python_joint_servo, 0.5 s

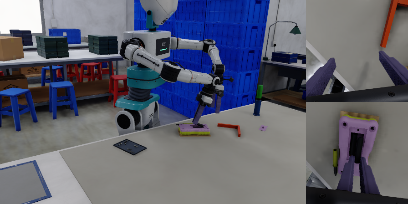R joints 75 20 -95 82 -94 93 33, 417 -120 836, -26 -16 -95, 50 -87 1, 13. L joints 89 28 -111 92 -92 69 -86, 469 129 850, 0 0 -100, 50 -87 0, 102. Torso joints 407. Base. Camera 813 -1496 1401, -42 86 -31, 90 44 3
right.servo_j([1.302, 0.353, -1.660, 1.430, -1.642, 1.626, 0.579])
right.gripper.move(0.013)
left.servo_j([1.547, 0.497, -1.930, 1.614, -1.612, 1.203, -1.497])
left.gripper.move(0.102)
torso.move(0.407)
base.move(0.000, 0.000, 0.000)

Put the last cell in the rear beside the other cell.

right.servo_j([1.277, 0.337, -1.673, 1.394, -1.662, 1.599, 0.563])
right.gripper.move(0.010)
